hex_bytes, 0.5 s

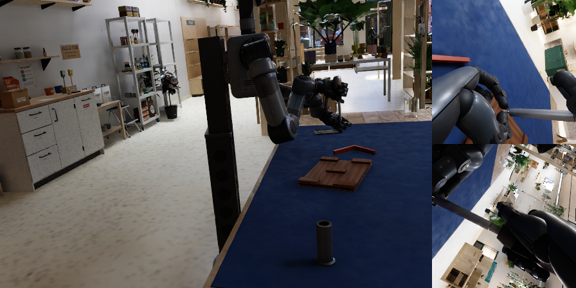R 559 286 1693, 81 25 -53, 54 1 84, 0, tips 66 96 78, 24 34 80, 6 29 70, -12 26 65. L 519 418 1714, -21 -2 -98, -82 -53 19, 0, tips 17 -37 107, 25 -56 109, 6 -44 68, -13 -42 61. Base. Camera 576, -3 25 97, 99 11 0

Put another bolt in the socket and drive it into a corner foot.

800800800800800800FFF800800800800800800800800800800800800800800800800800800F4880C80B80C80E7F38018008028437FF80A83E800800800
